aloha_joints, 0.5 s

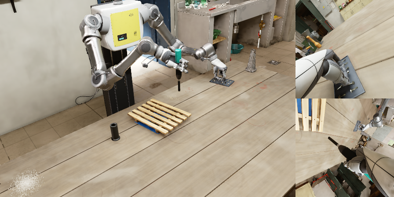R joints 43 24 -22 110 44 -71 -95, 754 -74 336, 95 14 -28, -26 85 -45, 0, tips 25 81 121, 25 87 106, 6 53 84, -13 48 79. L joints -2 36 -5 110 17 -69 31, 538 469 23, 0 0 -100, -97 -26 0, 0, tips 19 -45 122, 20 -58 122, 7 -48 68, -11 -46 60. Torso joints 751. Base. Camera 1603 -912 876, -71 50 -50, 61 79 -7
[-0.026, 0.624, -0.082, 1.912, 0.305, -1.209, 0.545, 0.00, 0.019, -0.045, 0.122, 0.020, -0.058, 0.122, 0.007, -0.048, 0.068, -0.011, -0.046, 0.060, 0.755, 0.419, -0.390, 1.922, 0.769, -1.246, -1.665, 0.00, 0.025, 0.081, 0.121, 0.025, 0.087, 0.106, 0.006, 0.053, 0.084, -0.013, 0.048, 0.079, 0.751, 0.000, 0.000, 0.000]

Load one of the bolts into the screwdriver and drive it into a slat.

[-0.021, 0.636, -0.073, 1.940, 0.320, -1.243, 0.550, 0.00, 0.019, -0.052, 0.118, 0.020, -0.052, 0.120, 0.007, -0.048, 0.068, -0.011, -0.046, 0.060, 0.758, 0.420, -0.389, 1.921, 0.773, -1.251, -1.661, 0.00, 0.028, 0.096, 0.109, 0.025, 0.079, 0.104, 0.006, 0.052, 0.080, -0.013, 0.049, 0.076, 0.751, 0.000, 0.000, 0.000]
